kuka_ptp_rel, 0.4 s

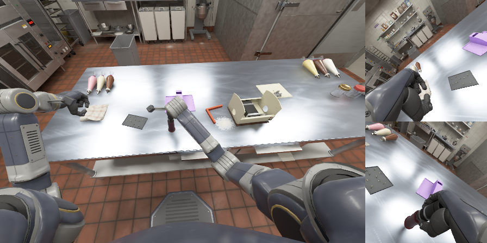R joints -12 35 -28 86 -4 -84 40, 541 31 130, 1 9 -100, 100 1 1, 28, tips 15 27 124, 24 70 125, 6 70 125, -10 42 57, -21 41 51. L joints 67 50 -42 102 46 -89 -2, 504 397 263, 14 0 -99, -99 0 -14, 3, tips 18 -34 106, 18 -60 108, 6 -44 74, -10 -40 66, -21 -39 60. Torso joints 580. Base. Camera 106 -4 673, 59 -5 -80, -7 -100 0

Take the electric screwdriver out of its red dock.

R: PTP_REL {A1 -0.36, A2 1.61, A3 0.47, A4 1.50, A5 0.56, A6 -2.96, A7 -0.40}
R: GRIP(13.2)
R: SET_ring({ring_x -0.9, ring_y 0.7, ring_z -0.4})
L: PTP_REL {A1 0.11, A2 -0.06, A3 0.02, A4 0.21, A5 0.04, A6 -0.09, A7 0.01}
L: GRIP(3.2)
